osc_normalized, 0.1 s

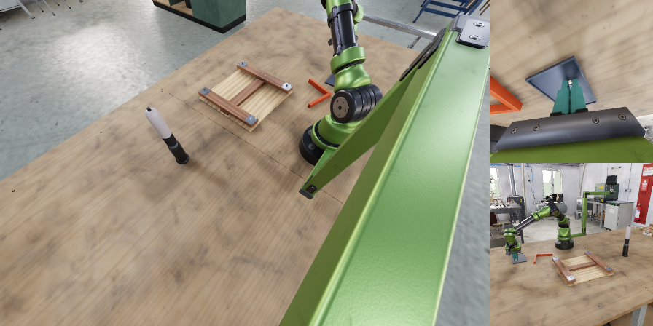R 111 -430 23, -33 9 -94, -27 -96 0, 6. Camera 19 449 527, 29 -37 -88, -79 -61 0

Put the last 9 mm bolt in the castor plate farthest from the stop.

[0.002, 0.000, -0.005, 0.000, 0.000, 0.000, 1.00]
